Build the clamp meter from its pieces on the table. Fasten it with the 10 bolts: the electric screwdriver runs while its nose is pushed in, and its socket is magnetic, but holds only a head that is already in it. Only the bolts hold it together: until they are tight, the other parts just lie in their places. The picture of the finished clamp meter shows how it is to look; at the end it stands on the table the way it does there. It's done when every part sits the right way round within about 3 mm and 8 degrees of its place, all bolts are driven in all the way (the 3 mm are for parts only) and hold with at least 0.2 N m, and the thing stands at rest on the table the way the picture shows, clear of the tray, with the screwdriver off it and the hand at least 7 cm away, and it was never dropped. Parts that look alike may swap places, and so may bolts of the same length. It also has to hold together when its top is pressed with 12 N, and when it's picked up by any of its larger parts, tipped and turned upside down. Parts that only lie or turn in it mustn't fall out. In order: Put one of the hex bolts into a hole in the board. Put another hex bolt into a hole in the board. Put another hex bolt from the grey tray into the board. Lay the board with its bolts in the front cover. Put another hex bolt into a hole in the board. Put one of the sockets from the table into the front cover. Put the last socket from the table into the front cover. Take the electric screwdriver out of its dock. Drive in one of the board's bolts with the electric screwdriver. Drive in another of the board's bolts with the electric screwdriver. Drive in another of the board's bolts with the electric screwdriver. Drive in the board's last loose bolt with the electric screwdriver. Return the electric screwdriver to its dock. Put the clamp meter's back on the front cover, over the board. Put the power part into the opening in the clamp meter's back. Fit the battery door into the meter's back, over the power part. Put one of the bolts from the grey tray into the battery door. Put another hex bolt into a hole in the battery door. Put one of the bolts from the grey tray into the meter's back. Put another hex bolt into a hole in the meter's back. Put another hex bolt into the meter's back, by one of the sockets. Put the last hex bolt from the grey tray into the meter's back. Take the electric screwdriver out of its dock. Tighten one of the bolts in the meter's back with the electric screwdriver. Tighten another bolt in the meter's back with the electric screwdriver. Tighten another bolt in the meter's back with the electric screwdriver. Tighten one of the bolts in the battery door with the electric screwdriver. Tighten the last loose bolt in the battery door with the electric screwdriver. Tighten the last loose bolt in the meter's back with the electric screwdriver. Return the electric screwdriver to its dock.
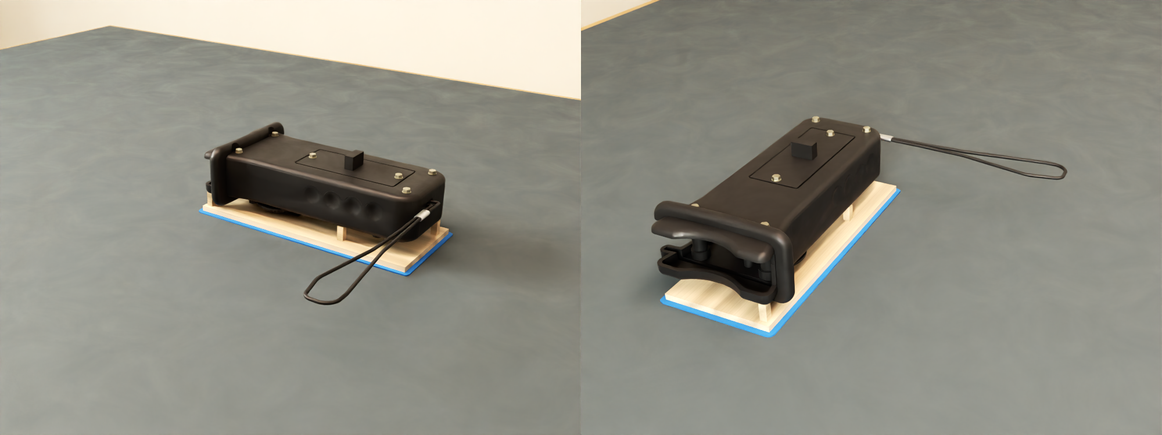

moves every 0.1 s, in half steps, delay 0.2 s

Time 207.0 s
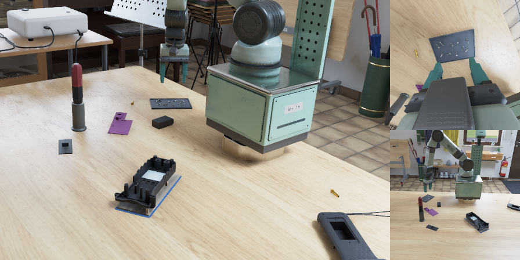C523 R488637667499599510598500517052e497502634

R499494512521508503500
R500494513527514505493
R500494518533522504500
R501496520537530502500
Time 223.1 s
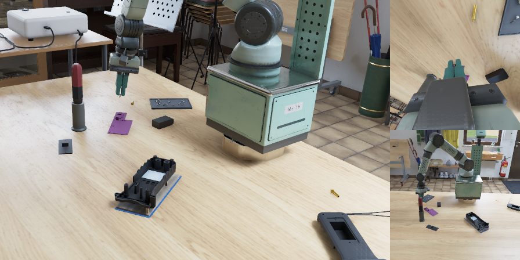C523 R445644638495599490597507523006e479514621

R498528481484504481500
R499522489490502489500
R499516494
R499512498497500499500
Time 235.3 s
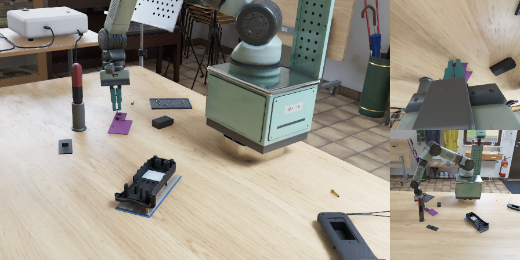C523 R444653632510597477598495520006e472526621

hold
R500500500
hold
R500500500
R502502499
hold
R501502502
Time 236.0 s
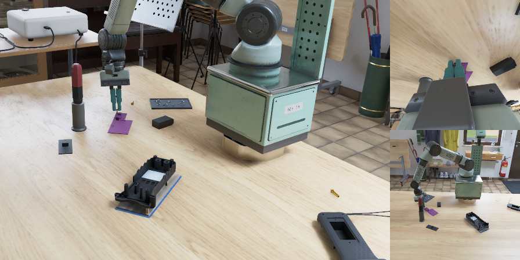C523 R444654632510597477598495520006e472526621

hold
hold
hold
hold
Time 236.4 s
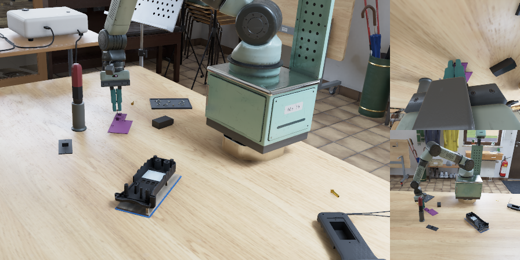C523 R444654632510597477598495520006e472526622

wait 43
R500498500
R499496498
hold
R502500499
R501502502
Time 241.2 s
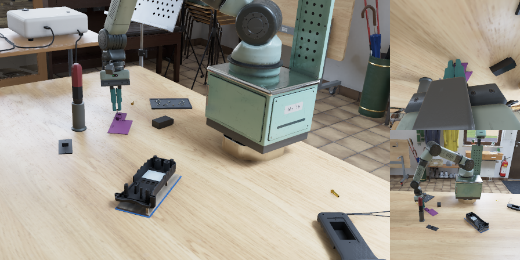C523 R444653632510597477598495520006e472526621

hold
hold
hold
hold
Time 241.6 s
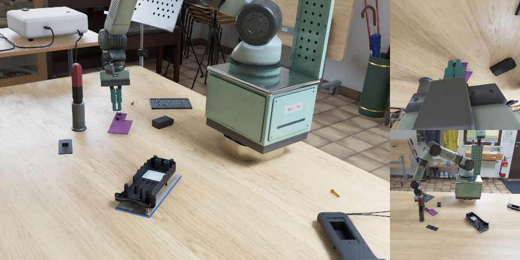C523 R444654632510597477598495520006e472526621

hold
hold
hold
R499500498
R501502497
hold
R500500500
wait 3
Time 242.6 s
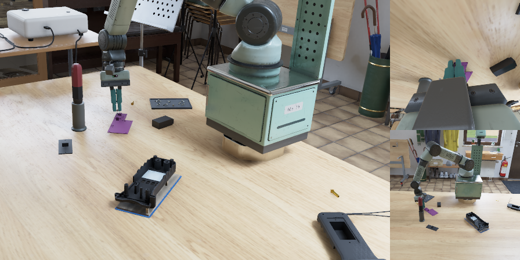C523 R444654632510597477598495520006e472526621

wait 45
R500498500
hold
R500498500
hold
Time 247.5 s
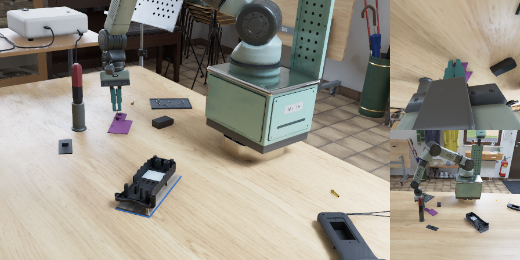C523 R444654632510597477598495520006e472526621

R501500502
hold
hold
hold
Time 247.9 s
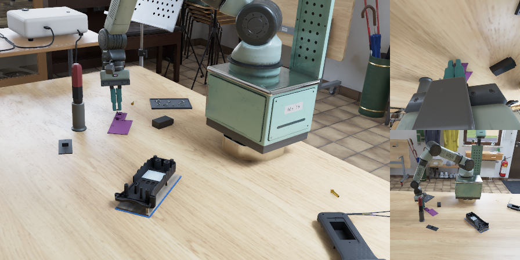C523 R444653632510597477598495520006e472526621

R502500499
hold
R500500500
R498500501
hold
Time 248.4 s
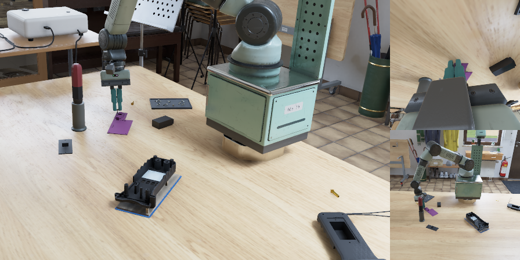C523 R445653632510597477598495520006e472526621

R499500498
hold
R498500501
hold
hold
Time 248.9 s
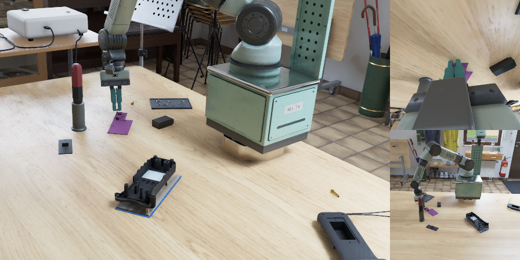C523 R444654632510597477598495520006e472526621

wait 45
R500498500
hold
hold
R502502499
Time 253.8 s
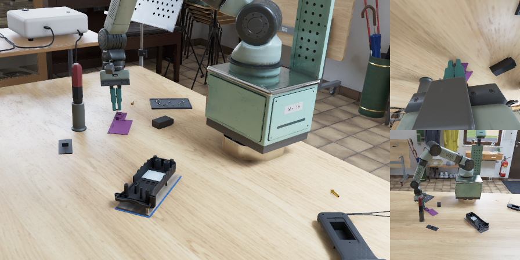C523 R444653632510597477598495520006e472526621

hold
R500500500
hold
hold
hold
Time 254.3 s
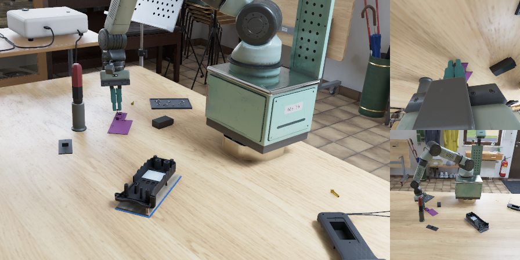C523 R444653632510597477598495520006e472526621

R500502500
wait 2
R499500498
hold
R500502500
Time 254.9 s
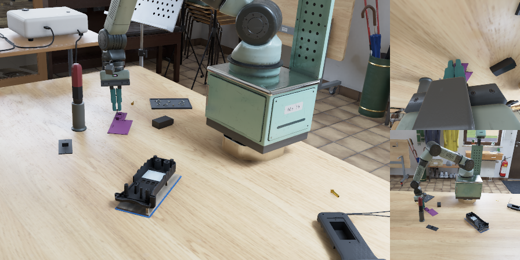C523 R444654632510597477598495520006e472526621

hold
hold
hold
hold
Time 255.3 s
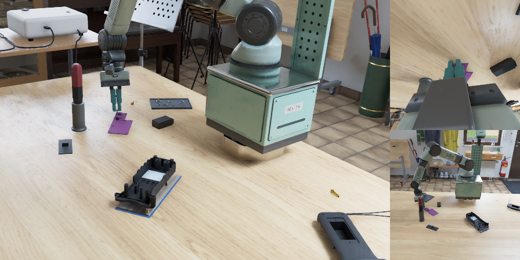C523 R444654632510597477598495520006e472526621

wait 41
R500500500500500500515
R500500500500500500504
hold
hold
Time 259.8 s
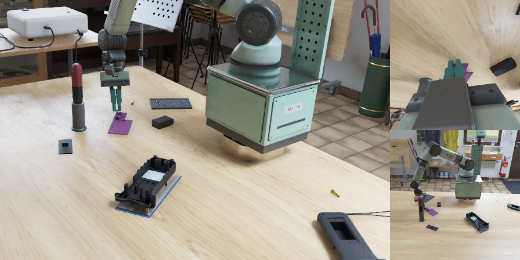C523 R444654632510597477598495520014e472526621

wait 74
R500498500
R500496500
R500492500
R500488500
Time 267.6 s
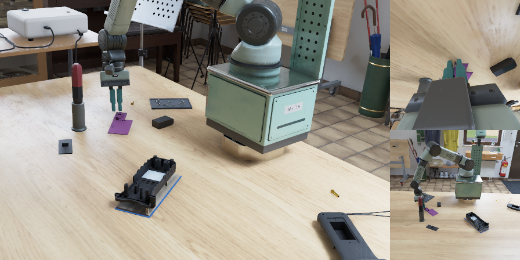C523 R444654632510597477598495520010e472526621

R500486500
R501484502504500503500
R503480507510500506500
R506480517516498510500
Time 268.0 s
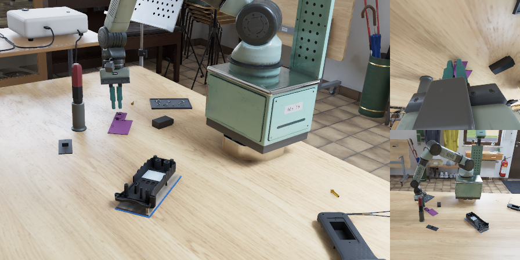C523 R444651632509597478598495520010e473523620

R510480524524498517500
R510480531533496522500
R514476538542496527500
R518476542547494528500
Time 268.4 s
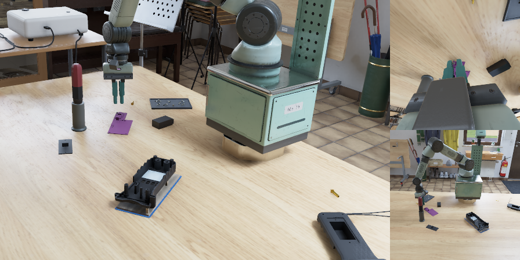C523 R446647636500600492598502521010e477515617

R523478547549492528500
R526480550550492525500
R531482551544494521500
R540484552536494514500
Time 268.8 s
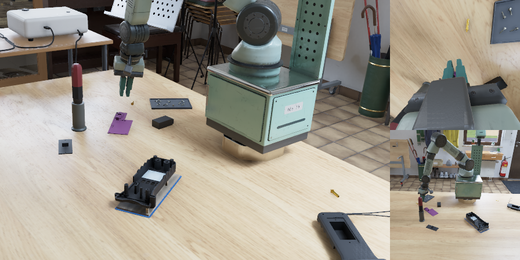C523 R450642646480595526595513529010e481509615

R553490554526496508500
R564498558519498502500
R572504561517498498500
R573512558521498497500
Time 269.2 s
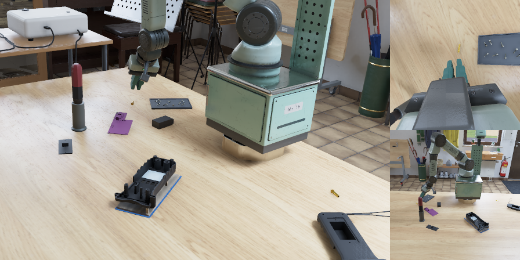C523 R460639657470584546593514535010e482510620

R573522554526496499500
R570530548530494501500
R561536539530494503500
R547540528529494506500
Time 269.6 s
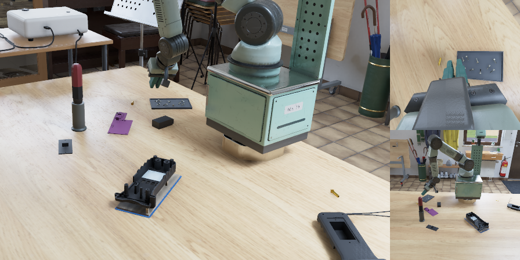C523 R476643669470575559592506540010e477522629

R534540519525494506500
R520536513517496503500
R509528509510498502500
R502520504
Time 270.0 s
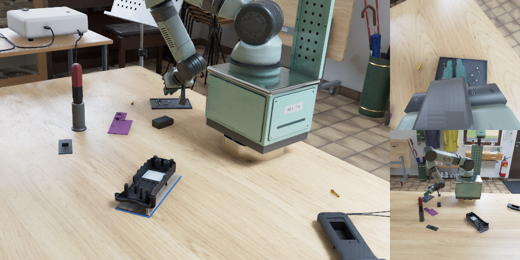C523 R486652675464561571589501545010e469544633

R500512500
hold
hold
hold
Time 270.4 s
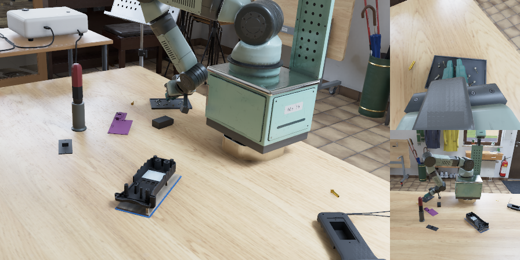C523 R486655675464559572589500545010e469549634

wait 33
R500502500
R497508499
R496512500
R498510501
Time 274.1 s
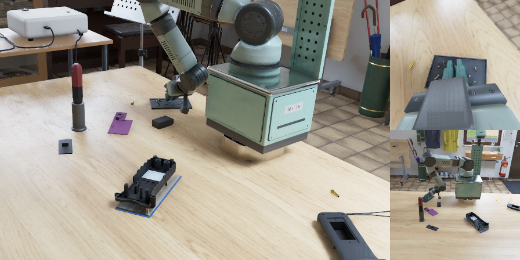C523 R486656675464559572589500545010e468549633

R500504500
hold
hold
hold
hold
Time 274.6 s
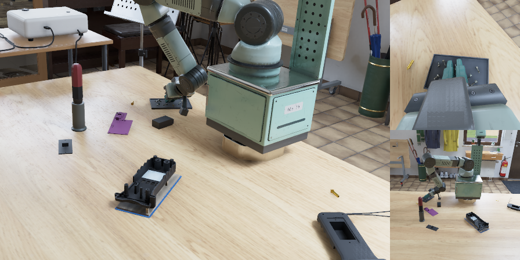C523 R485657675464559572589500545010e468551633

hold
hold
hold
hold
hold
hold
hold
hold
hold
R500500500500500500490
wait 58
R500498500
R503492501
R503486501
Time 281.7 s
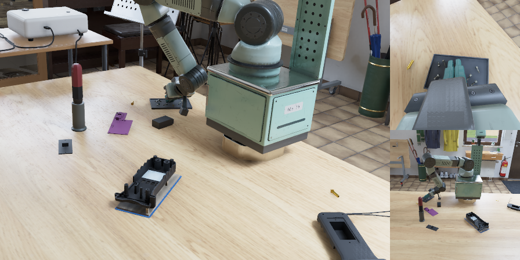C523 R485657675464559572589500545006e468550633

R498482501
R494478496497500499500
R488474488494498496500
R477468480490494494500
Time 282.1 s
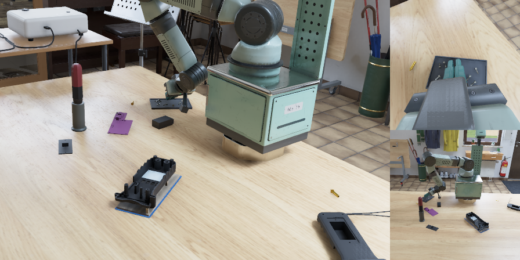C523 R485653675464560571589500545006e469546633

R466462467485492492500
R457460452480488487500
R448460438476486483500
R441462424472482478500
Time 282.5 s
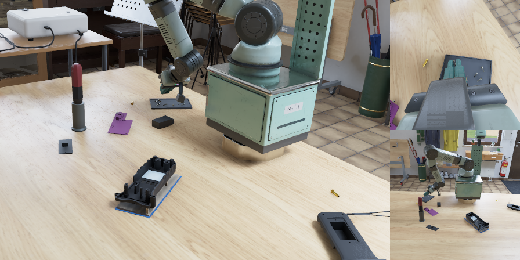C523 R478645668464569562586500550006e472528626

R441470415470478475500
R442480408471474472500
R446490402472472469500
R451500399474470468500
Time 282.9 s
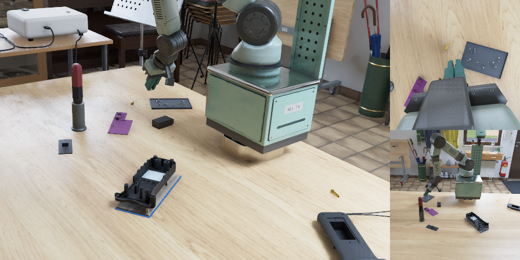C523 R466639651470586541577497564006e481508613

R455504397476466465500
R466506397480464463500
R477508398484464461500
R483514400486462458500
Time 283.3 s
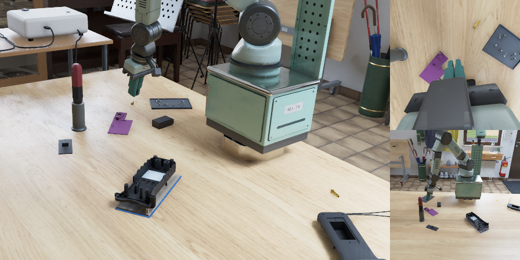C523 R455639626489598517554491584006e482504601

R484524403489460459500
R491532413494462461500
R497540426499466465500
R501546442501472470500
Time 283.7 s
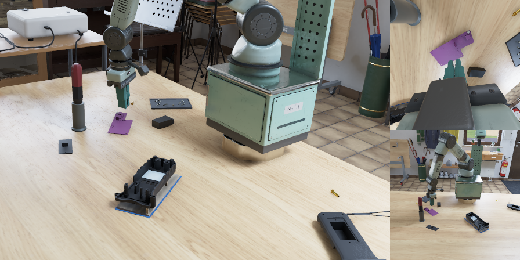C523 R453643608512599511528486595006e477511588

R503544461500480478500
R501538475500486487500
R498528487501492493500
R500516496
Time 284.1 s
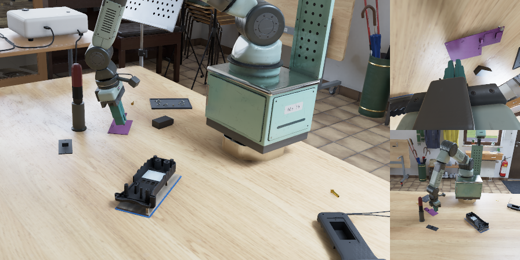C523 R453653598527595516508482598006e471523580

R500510500
hold
hold
hold
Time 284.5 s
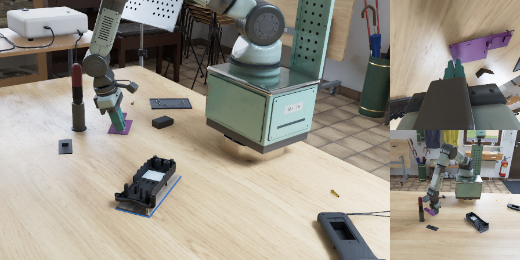C523 R453655598528595516507481598006e470526579

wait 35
R505506502
R512512501
R512510501
hold
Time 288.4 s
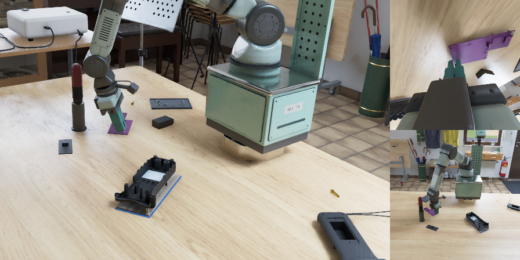C523 R454656598528595516507481598006e469526580

hold
R500500500
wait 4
R500502500
hold
hold
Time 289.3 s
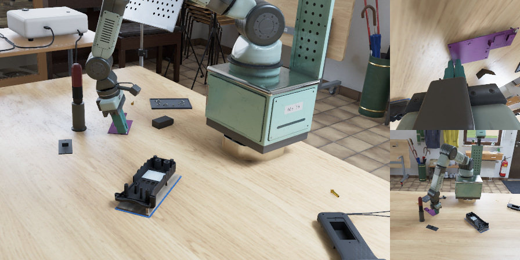C523 R454657598528595516507481598006e469526579

R498502501
hold
hold
R502502499
hold
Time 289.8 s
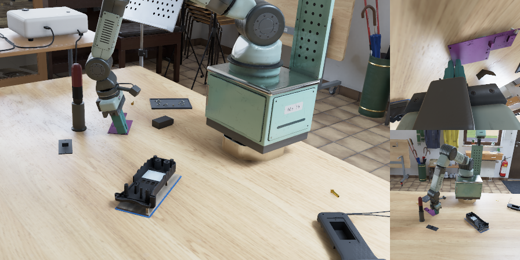C523 R454657599528595516507481598006e469527580

R501502502
hold
R500502500
hold
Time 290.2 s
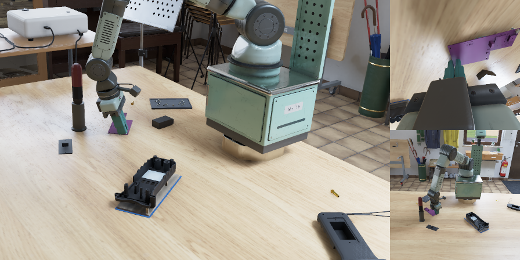C523 R454658599528595516507481598006e469527580

hold
R500502500
R498502501
hold
R500502500
hold
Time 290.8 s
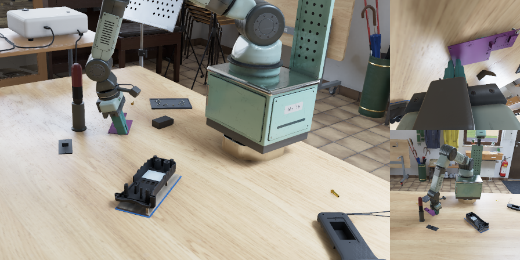C523 R454658599528595516507481598006e469528580

hold
hold
hold
hold
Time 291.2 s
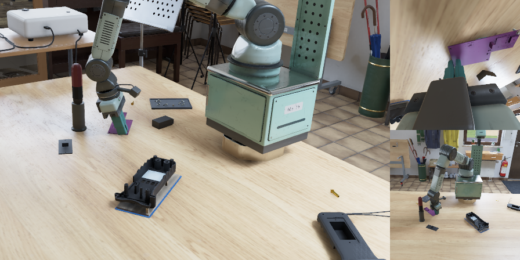C523 R454658599528595516507481598006e469528580

hold
hold
hold
hold
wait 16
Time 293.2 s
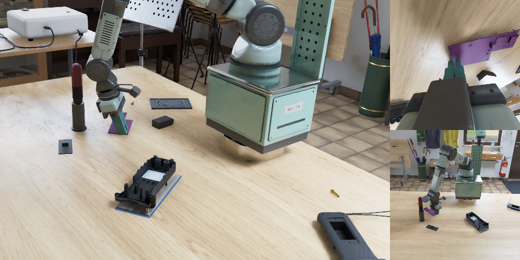C523 R454658599528595516507481598006e469528580

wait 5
R501500502500500500515
R501500502500500500504
hold
hold
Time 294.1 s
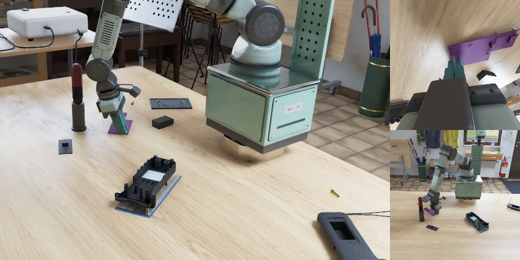C523 R454658599528595516507481598020e469527580

hold
hold
hold
hold
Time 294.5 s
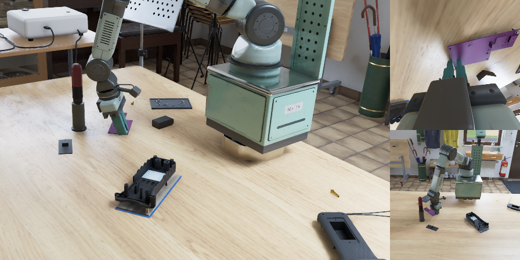C523 R454658599528595516507481598010e469528580

hold
hold
hold
hold
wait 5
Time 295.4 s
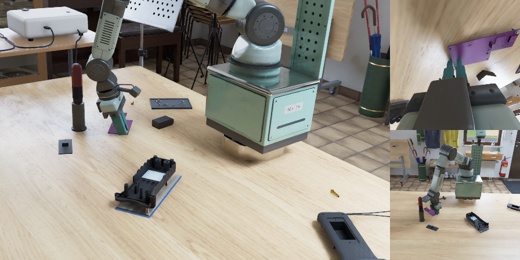C523 R454658599528595516507481598010e469528580

hold
hold
hold
hold
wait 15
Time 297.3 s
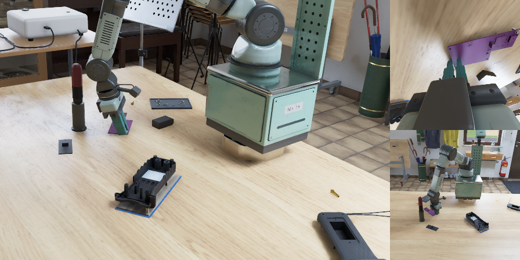C523 R454658599528595516507481598010e469528580

hold
hold
hold
hold
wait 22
